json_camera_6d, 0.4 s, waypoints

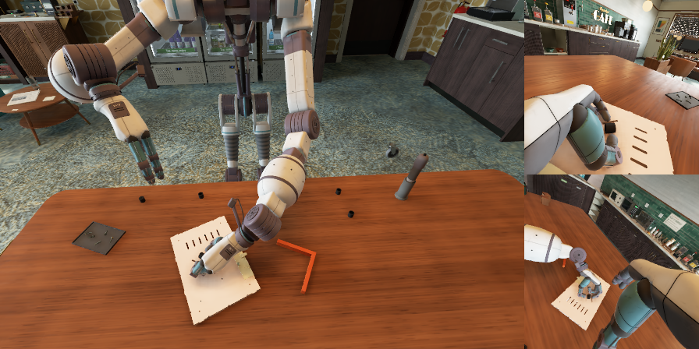R -306 -39 632, 2 73 68, 57 55 -61, 119, tips 21 -13 152, 30 130 154, 6 130 154. L -194 271 766, -58 35 74, 45 -62 64, 19, tips 24 -31 133, 25 -86 135, 9 -54 93. Base. Camera 1487, -2 -73 -68
{"right": {"position": [-0.306, -0.039, 0.632], "rotation": [0.823, -0.401, 0.401, 0.567, 0.551, -0.612], "gripper": 0.119, "thumb": [0.021, -0.013, 0.152], "index": [0.030, 0.130, 0.154], "middle": [0.006, 0.130, 0.154]}, "left": {"position": [-0.194, 0.271, 0.766], "rotation": [-0.677, -0.708, -0.201, 0.452, -0.616, 0.644], "gripper": 0.019, "thumb": [0.024, -0.031, 0.133], "index": [0.025, -0.086, 0.135], "middle": [0.009, -0.054, 0.093]}, "base": [0.000, 0.000, 0.000]}

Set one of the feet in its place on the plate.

{"right": {"position": [-0.306, -0.039, 0.632], "rotation": [0.823, -0.402, 0.401, 0.567, 0.551, -0.612], "gripper": 0.119, "thumb": [0.021, -0.013, 0.152], "index": [0.030, 0.130, 0.154], "middle": [0.006, 0.130, 0.155]}, "left": {"position": [-0.194, 0.271, 0.766], "rotation": [-0.678, -0.708, -0.200, 0.452, -0.616, 0.645], "gripper": 0.010, "thumb": [0.024, -0.035, 0.133], "index": [0.026, -0.077, 0.135], "middle": [0.009, -0.055, 0.093]}, "base": [0.000, 0.000, 0.000]}
